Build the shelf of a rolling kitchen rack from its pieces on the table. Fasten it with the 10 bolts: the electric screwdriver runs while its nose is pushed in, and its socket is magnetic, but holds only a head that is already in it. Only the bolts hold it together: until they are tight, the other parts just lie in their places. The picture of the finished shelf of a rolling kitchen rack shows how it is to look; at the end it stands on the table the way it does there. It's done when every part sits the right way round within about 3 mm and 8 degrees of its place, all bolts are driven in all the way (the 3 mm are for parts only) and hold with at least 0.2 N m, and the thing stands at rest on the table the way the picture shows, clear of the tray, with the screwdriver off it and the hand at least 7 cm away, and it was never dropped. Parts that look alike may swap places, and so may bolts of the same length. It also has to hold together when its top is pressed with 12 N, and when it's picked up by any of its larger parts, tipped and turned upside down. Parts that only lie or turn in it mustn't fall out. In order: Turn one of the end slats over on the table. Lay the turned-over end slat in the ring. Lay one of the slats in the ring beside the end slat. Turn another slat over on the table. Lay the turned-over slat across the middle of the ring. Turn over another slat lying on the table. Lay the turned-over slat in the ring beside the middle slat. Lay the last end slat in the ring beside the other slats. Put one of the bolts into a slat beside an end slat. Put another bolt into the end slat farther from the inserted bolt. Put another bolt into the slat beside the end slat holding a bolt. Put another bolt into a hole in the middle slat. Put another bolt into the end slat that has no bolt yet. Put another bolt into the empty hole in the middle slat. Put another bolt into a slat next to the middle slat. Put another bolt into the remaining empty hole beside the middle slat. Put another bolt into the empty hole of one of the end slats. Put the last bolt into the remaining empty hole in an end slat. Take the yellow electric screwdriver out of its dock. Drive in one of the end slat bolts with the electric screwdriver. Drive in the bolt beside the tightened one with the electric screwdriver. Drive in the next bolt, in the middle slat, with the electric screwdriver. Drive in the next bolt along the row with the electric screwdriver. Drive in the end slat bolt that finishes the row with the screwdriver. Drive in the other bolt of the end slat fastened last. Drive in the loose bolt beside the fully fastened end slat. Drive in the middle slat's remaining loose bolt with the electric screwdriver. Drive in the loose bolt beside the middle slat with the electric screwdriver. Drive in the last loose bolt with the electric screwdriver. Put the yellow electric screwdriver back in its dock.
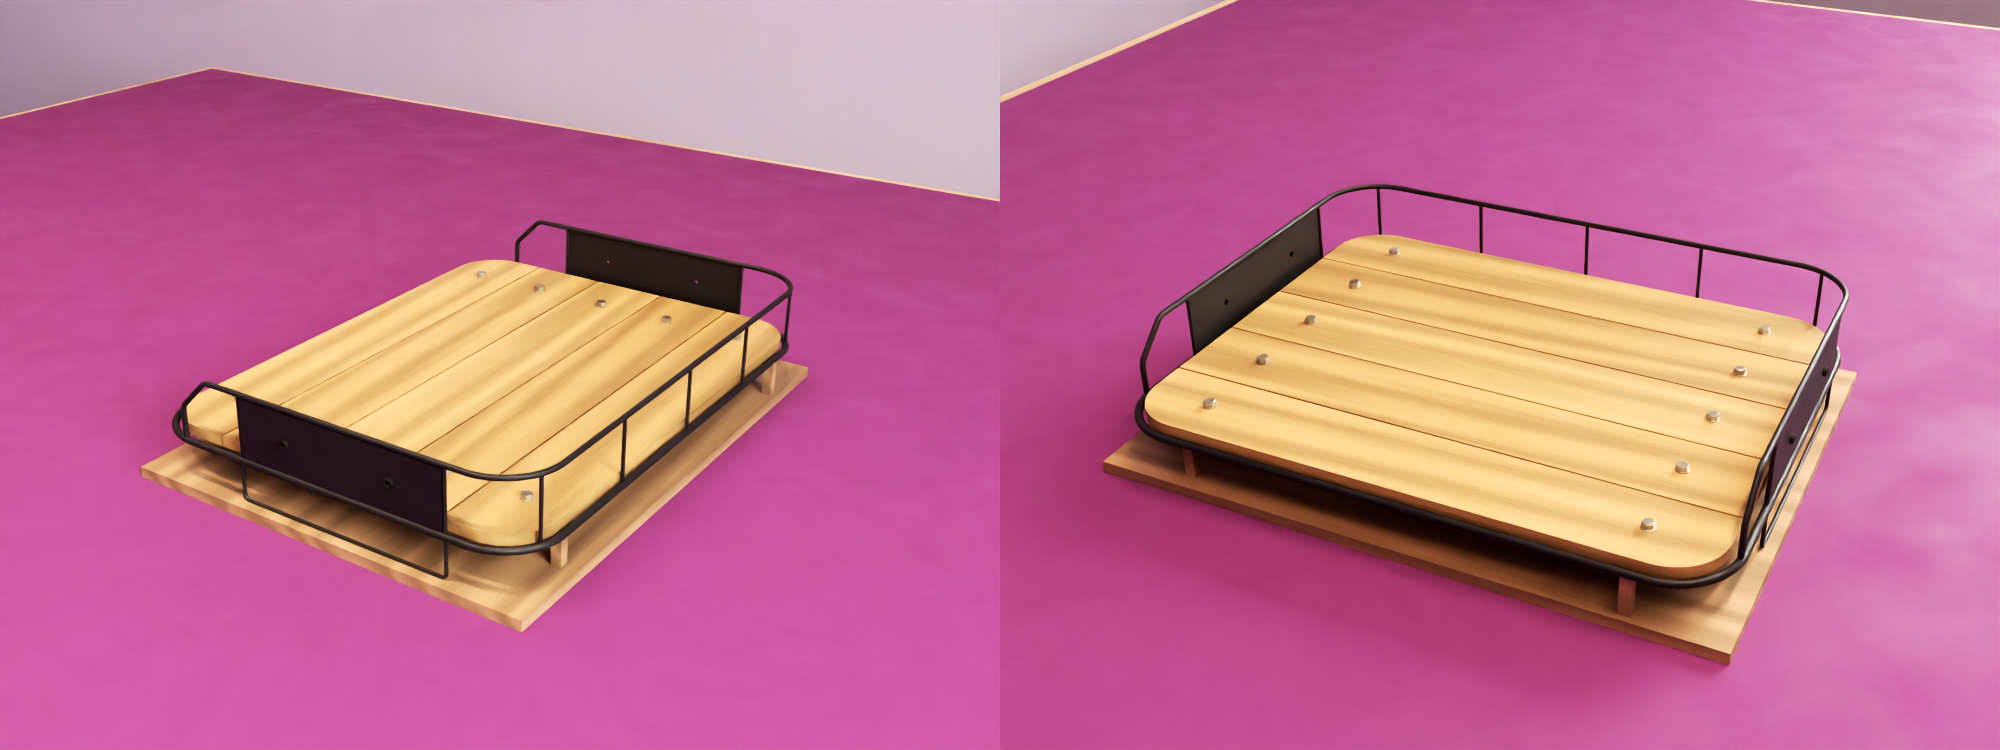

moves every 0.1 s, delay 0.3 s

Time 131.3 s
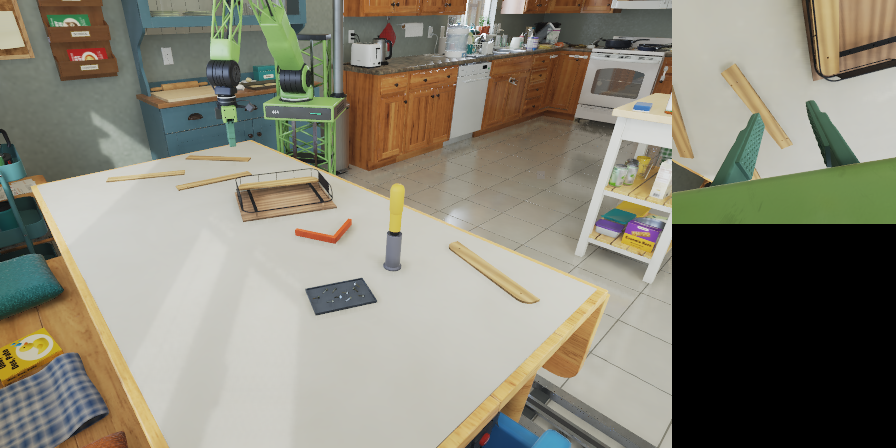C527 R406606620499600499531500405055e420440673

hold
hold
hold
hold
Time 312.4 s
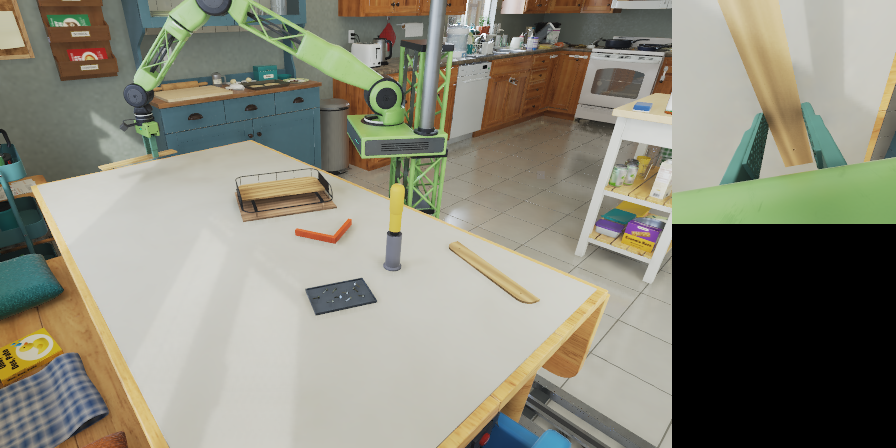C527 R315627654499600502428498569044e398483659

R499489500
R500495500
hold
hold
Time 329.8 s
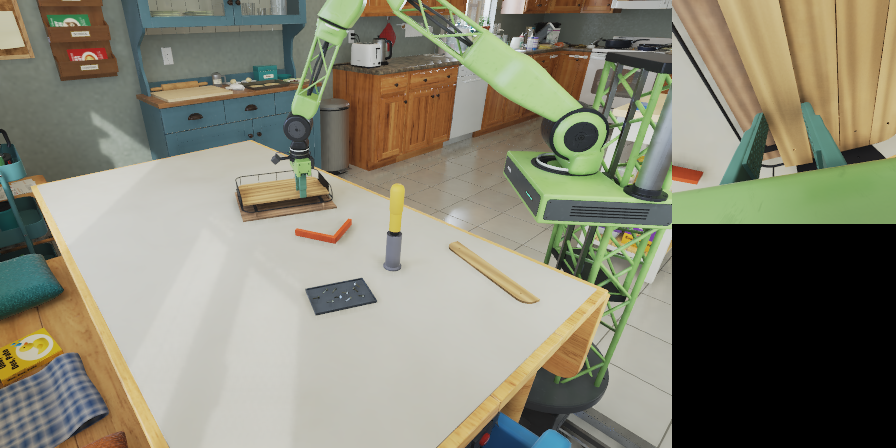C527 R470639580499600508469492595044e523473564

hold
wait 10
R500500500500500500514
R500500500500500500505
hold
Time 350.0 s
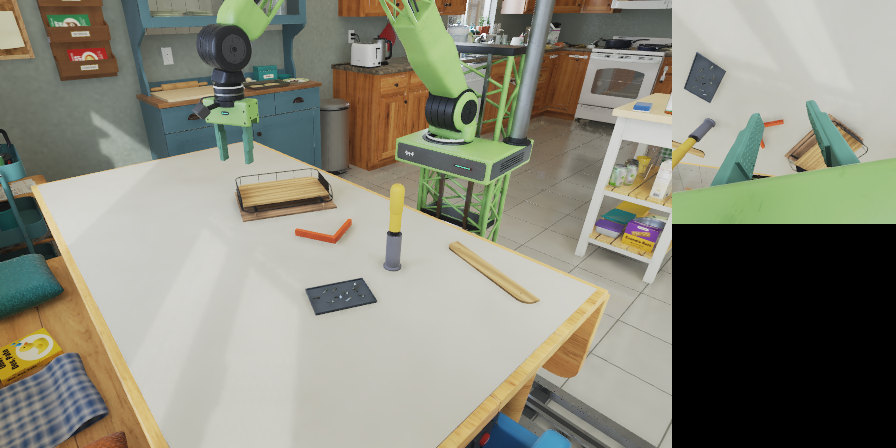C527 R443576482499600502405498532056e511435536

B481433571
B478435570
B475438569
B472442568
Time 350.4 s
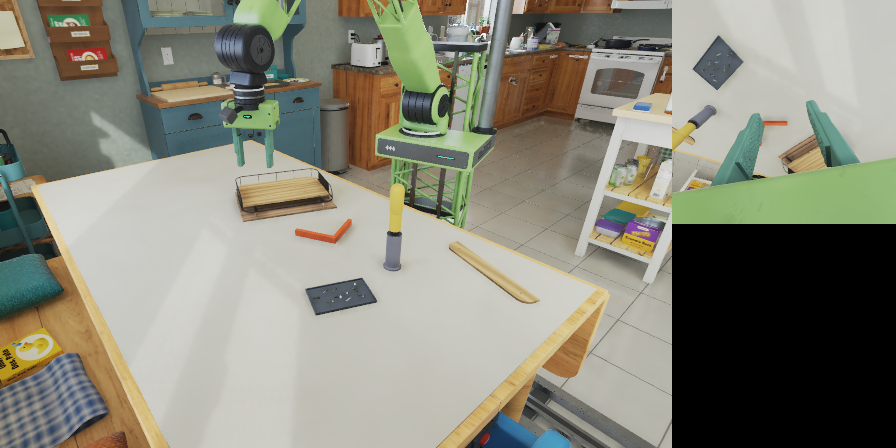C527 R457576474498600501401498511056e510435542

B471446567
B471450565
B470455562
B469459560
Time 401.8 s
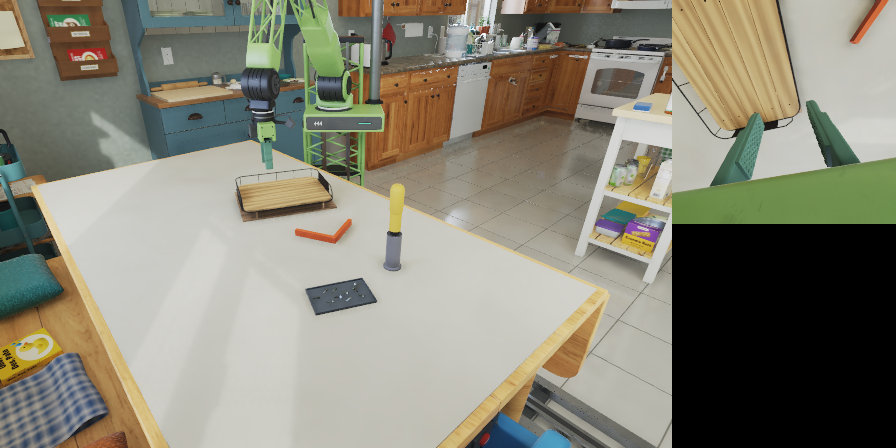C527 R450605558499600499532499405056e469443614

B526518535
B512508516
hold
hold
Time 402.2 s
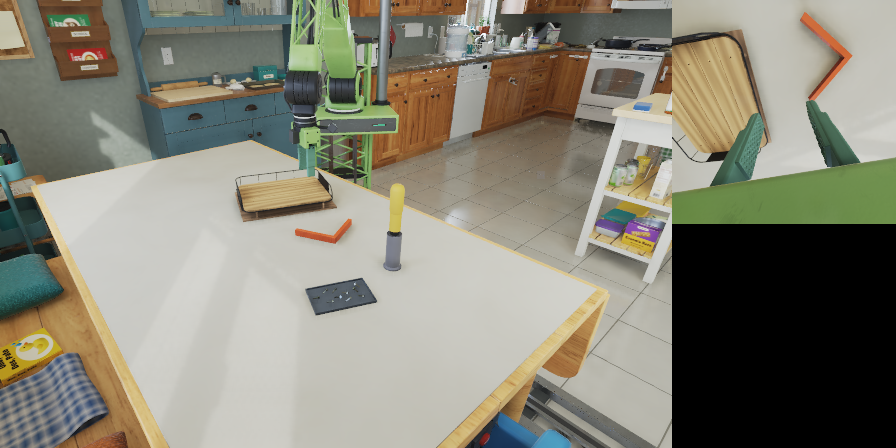C527 R483605541499600499543500410056e493443600

hold
hold
hold
hold
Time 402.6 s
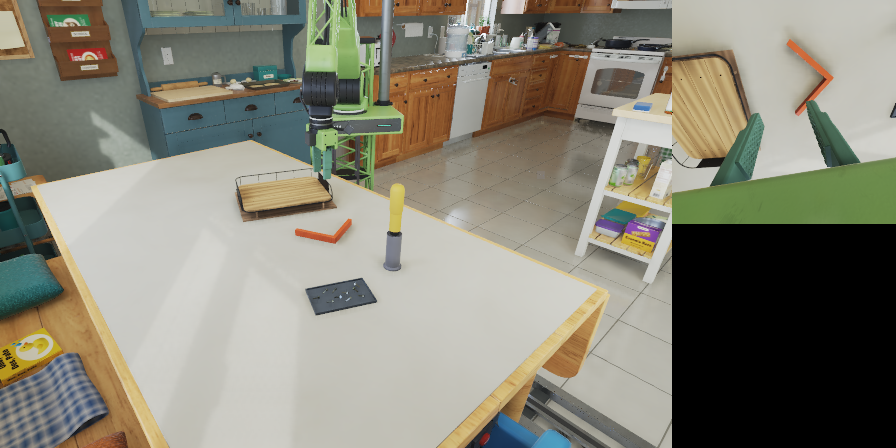C527 R491605537499600499546500411056e498443597

hold
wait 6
R501501497500499500500
R502503490500497500500
R504506480500495500500
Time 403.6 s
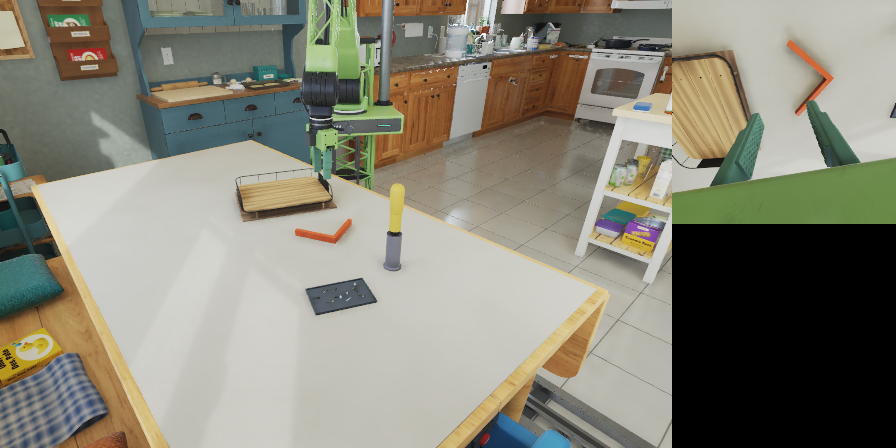C527 R491605537499600499546500411056e498443597

R507511469500492500500
R508514460500490500500
R507515456500489500500
R506514456499489500500
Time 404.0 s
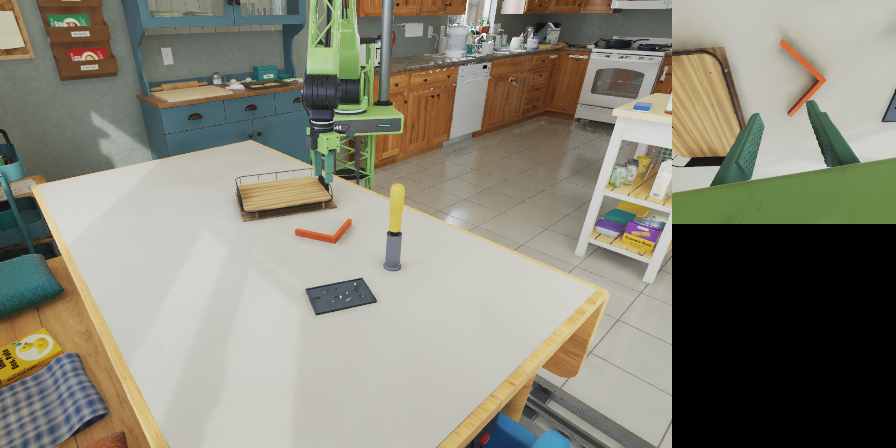C527 R492608529499600499553500415056e500448592

R507514455499489500500
R508514454500489500500
R508515454500489500500
R508515455499489500500
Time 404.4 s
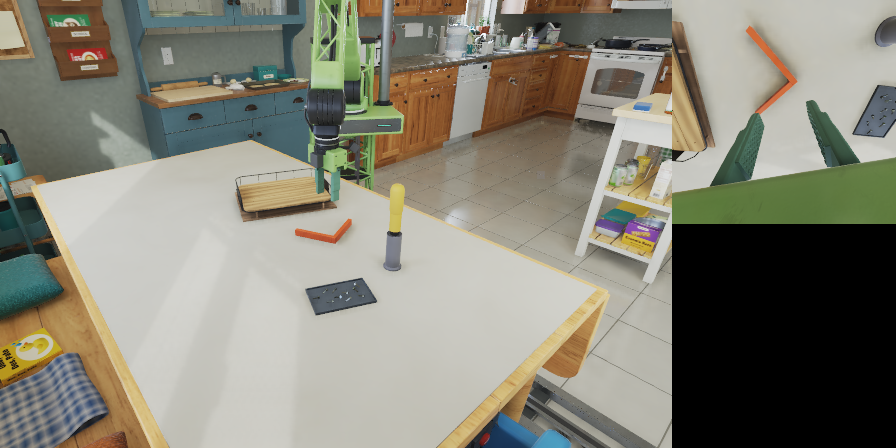C527 R495613512499600499564500423056e501456584

R507514455499489500500
R506514456499489500500
R506514456499489500500
R507514456499489500500
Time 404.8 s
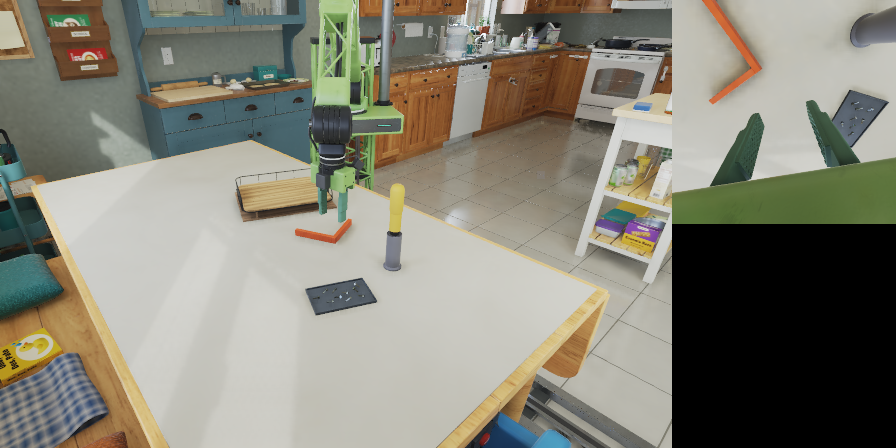C527 R499619492499600500576500435056e504470573

R508514455499489500500
R508514455499489500500
R508513455499489500500
R508512459499490500500
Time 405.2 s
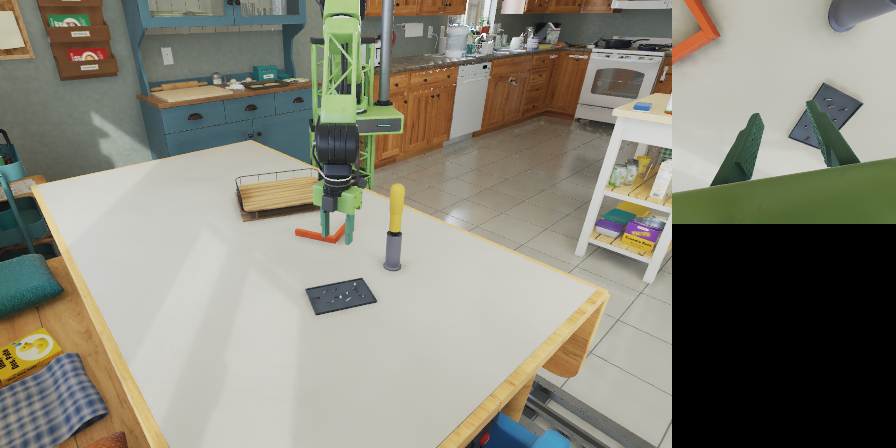C527 R502625473499600500586501449056e506486563

R506510470499493500500
R503506482499495500500
R501503492
R500501497
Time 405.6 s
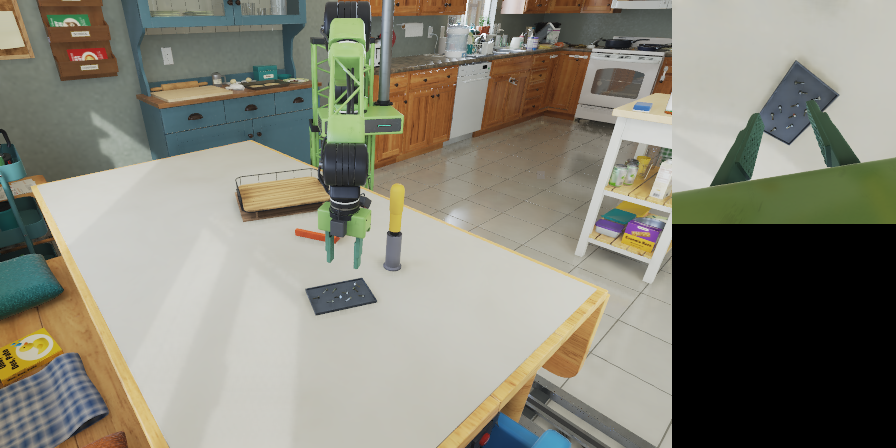C527 R505631455499600499593501463056e509505554

R500500499
hold
hold
hold
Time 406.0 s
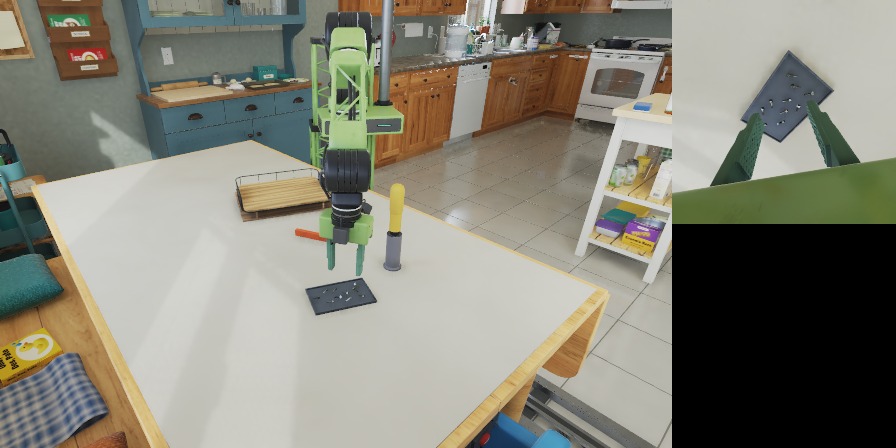C527 R506632452499600499594500466056e509511552

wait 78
B502501498
B509506488
B520513474
B532521460
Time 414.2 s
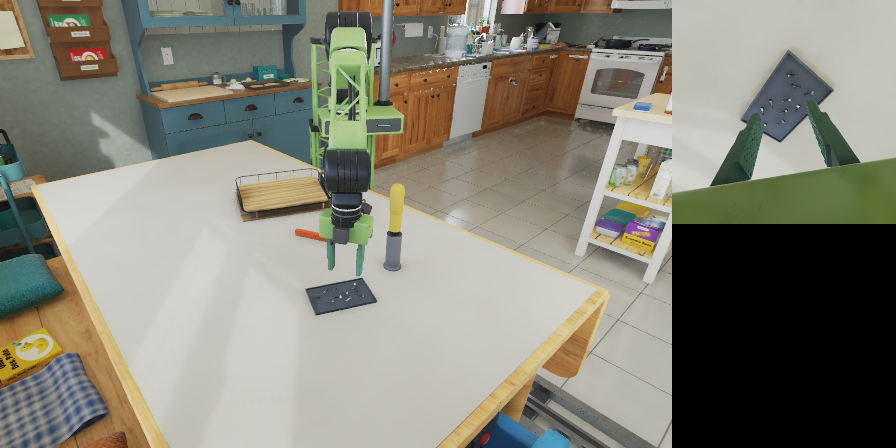C527 R506632452499600499594500465056e509511552

B541528448
B547533441
B547537437
B544539438
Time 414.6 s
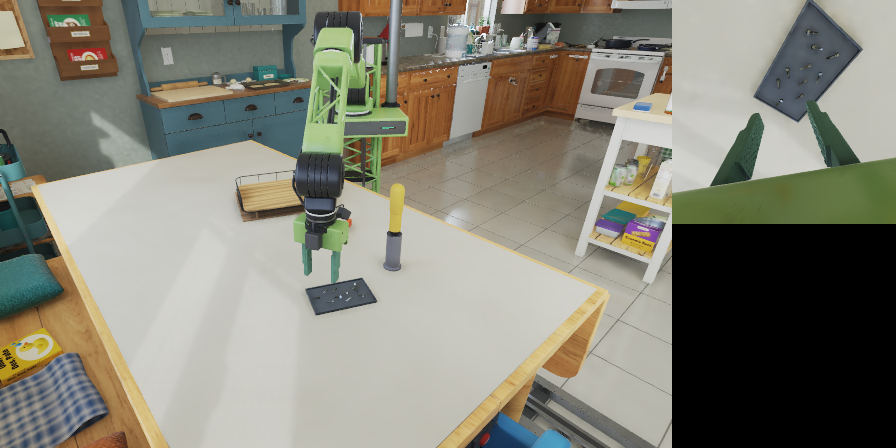C527 R488632444499600499590500457056e503511546

B539537444
B531532453
B521525465
B512515479
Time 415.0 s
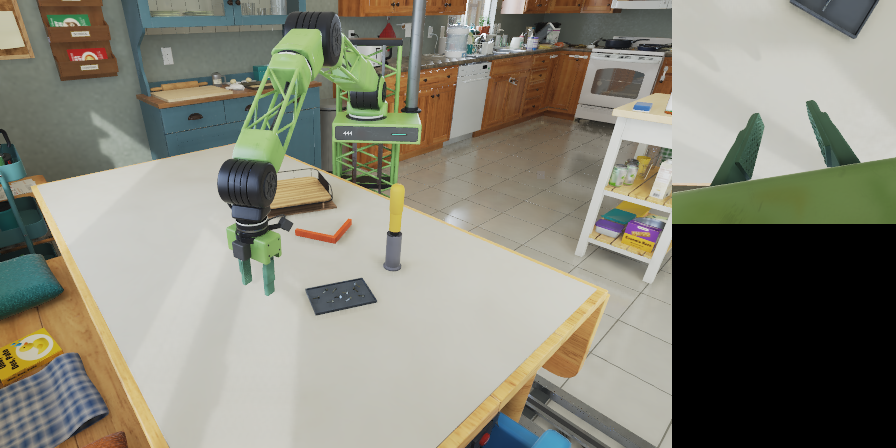C527 R454632435499600499581500441056e486511532

hold
hold
hold
hold
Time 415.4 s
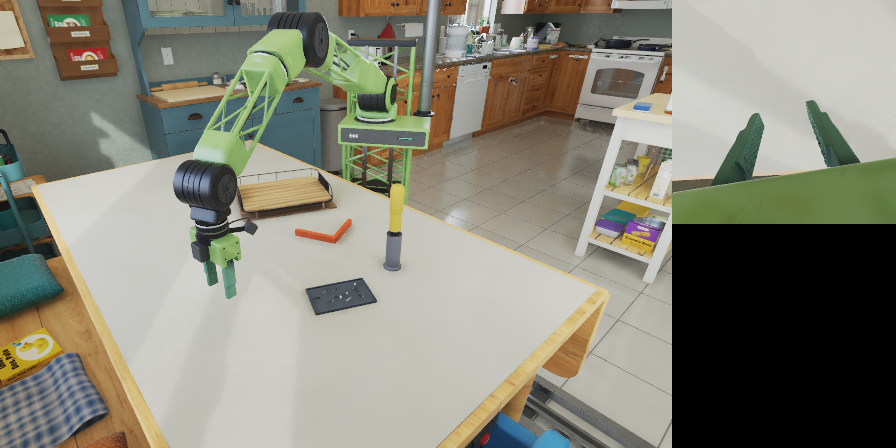C527 R438632434499600499575500434056e477511526

hold
hold
hold
hold
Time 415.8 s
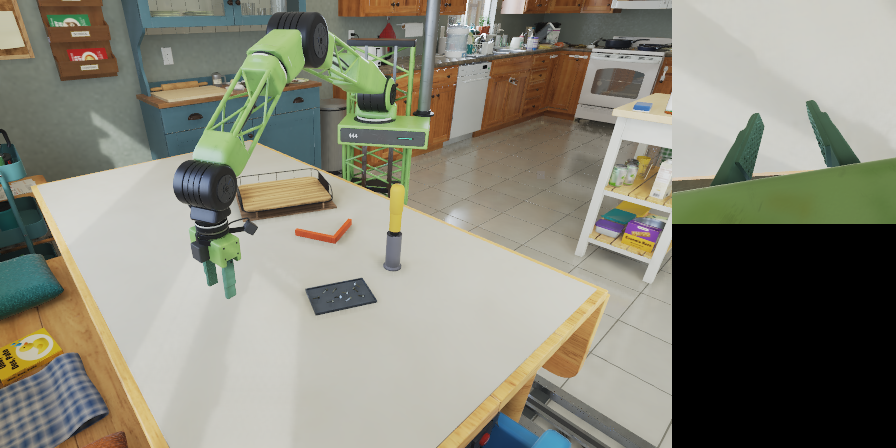C527 R438632434499600499575500434056e477511527

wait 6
R502500501501501501500
R506501501503503503500
R512501502505506505500
R517502504507509508497
R520502506508511510500
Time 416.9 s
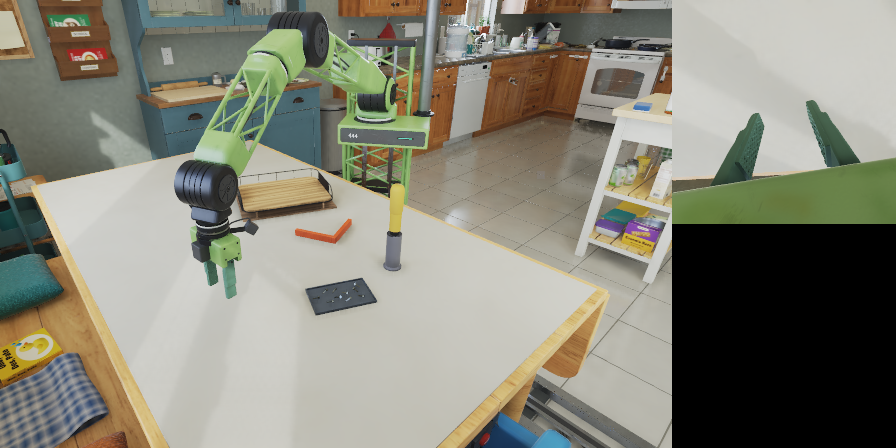C527 R439632435498600500574502433056e478511526

R522501506507511511478
R522500506506511512500
R522499505505511513500
R523499505505510514500
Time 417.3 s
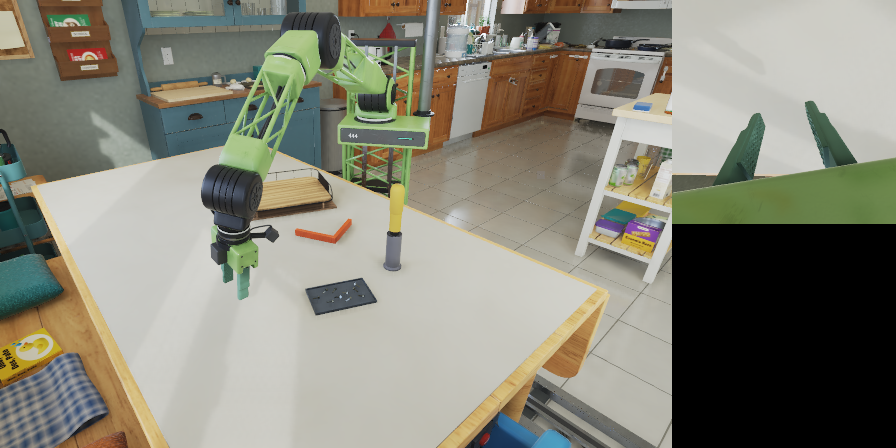C527 R446633436486598511563517424049e486511523

R523498505503509515500
R522497505501509515500
R521498505500508516500
R521498504499508516500
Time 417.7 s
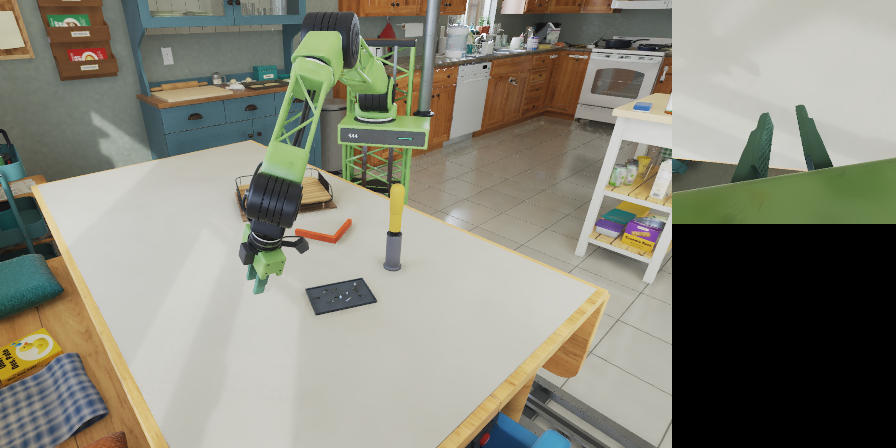C527 R456632439469593520545533417030e498511520

R522497504498507516500
R522497503496506516500
R522498503494505516500
R521498503493504515500
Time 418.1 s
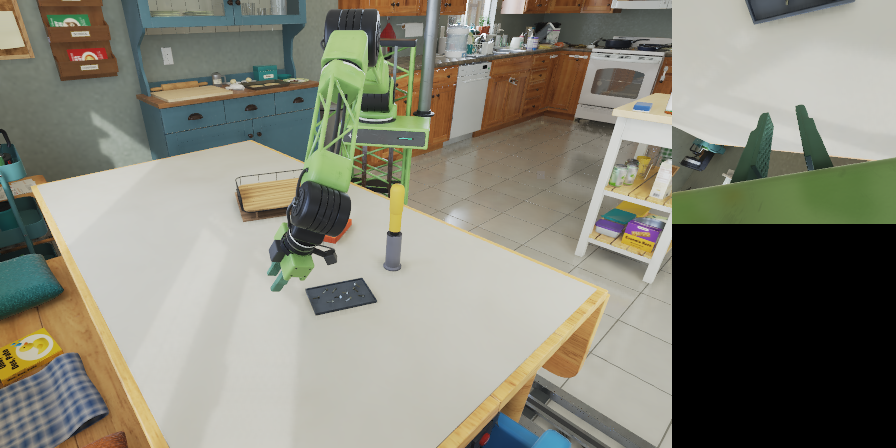C527 R465631440451584524526540412030e510510517

R521499502492504515500
R521500501491503515500
R522501501490502514500
R521502500489501513500
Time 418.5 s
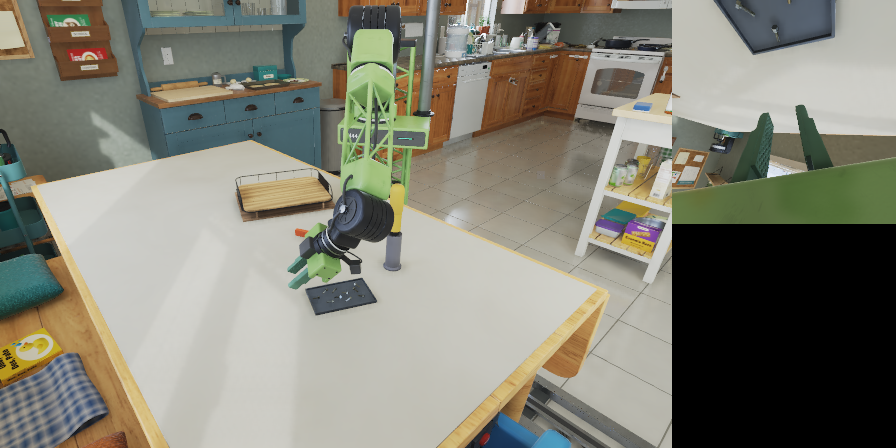C527 R474630441435573520511535407030e523508516

R520504499488501512500
R520508499487500512500
R520509499487499511500
R518513498489498508500
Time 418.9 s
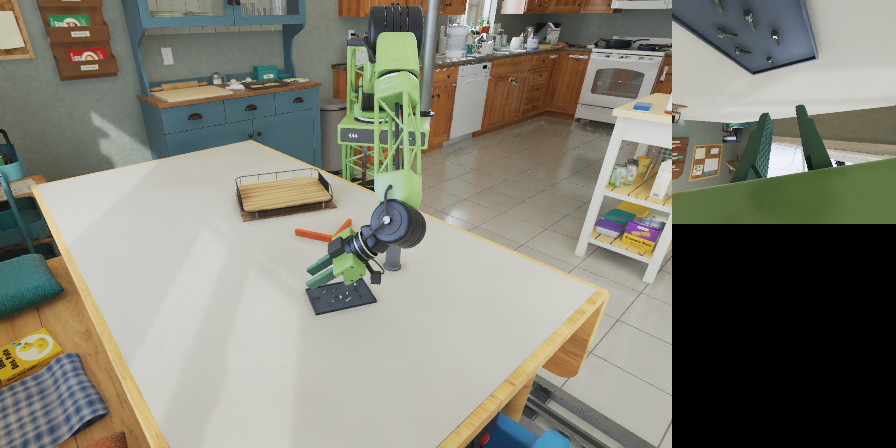C527 R483631441422561510502520402030e534508515

R513515499492499506500
R507515500495499504500
R503513500
R500508500500500500500
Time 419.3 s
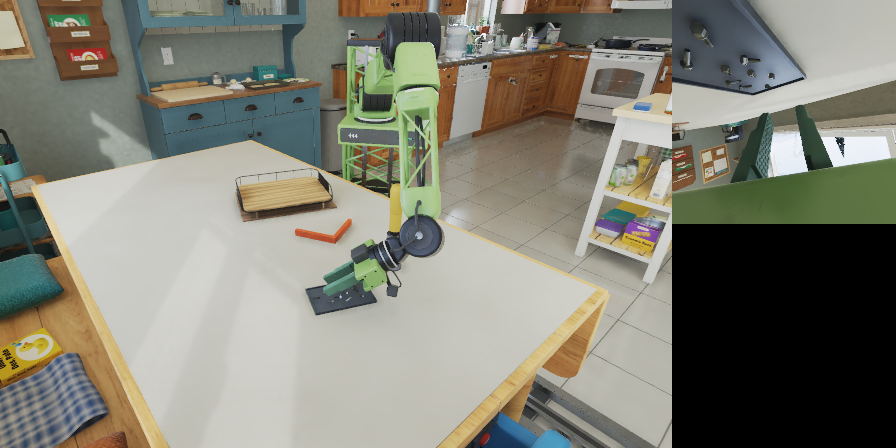C527 R492636440413550498502501400030e545513513

R500503500
hold
hold
R500501500
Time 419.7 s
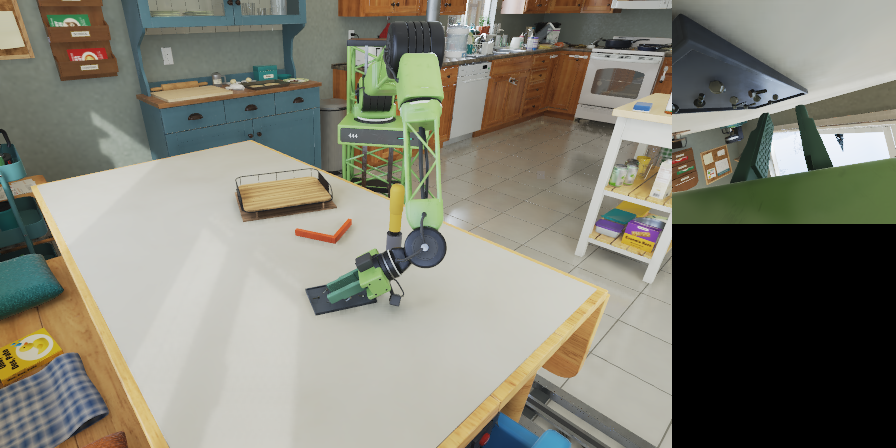C527 R493640440413548497503500400030e546516512

hold
hold
hold
hold
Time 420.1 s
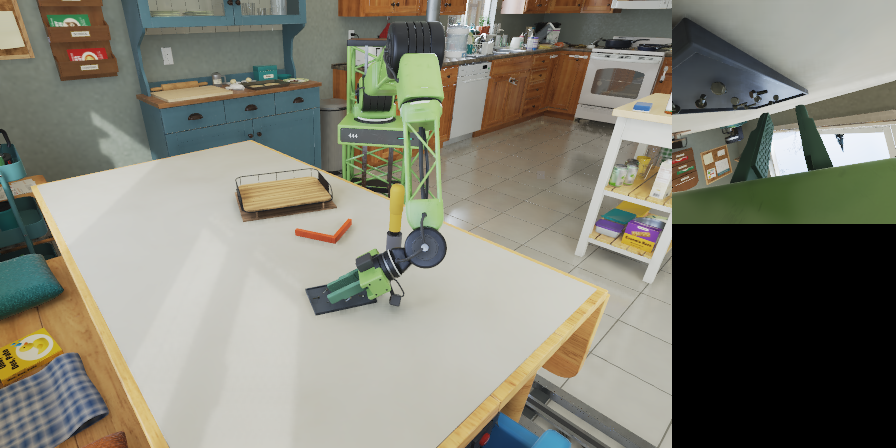C527 R493640441413549497503500400030e546516512

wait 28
R500500500500500500482
R500501500
R501503501500501500483
R500506503500503500500
R499509504500503500500
R499508503500502500500
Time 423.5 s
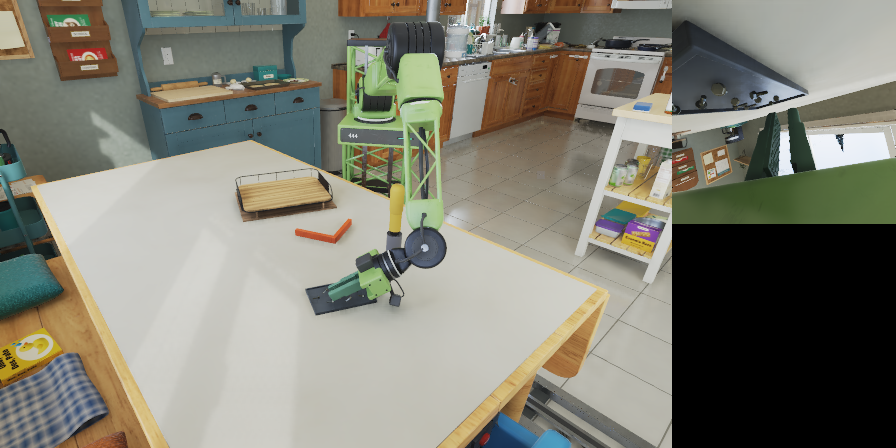C527 R493640441413549497503500400010e546516512

R499506501
R499504500500501500500
R499504500
hold
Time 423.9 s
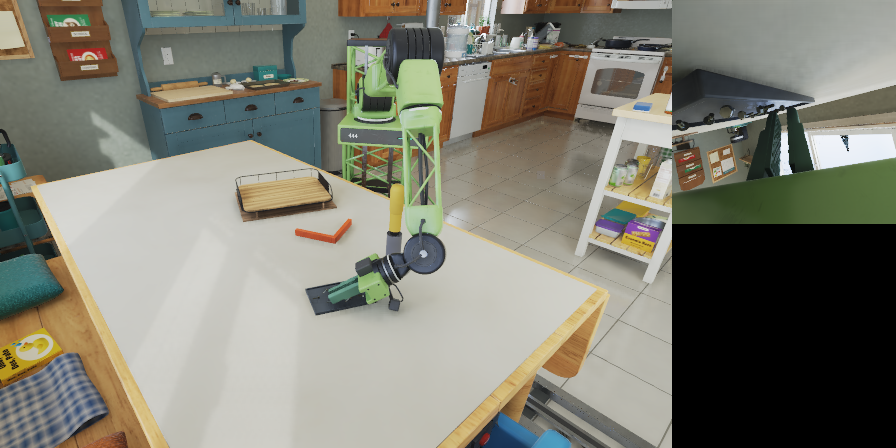C527 R493643442413549501499500400010e546519511

R500501500
R500501500500500500490
hold
hold
hold
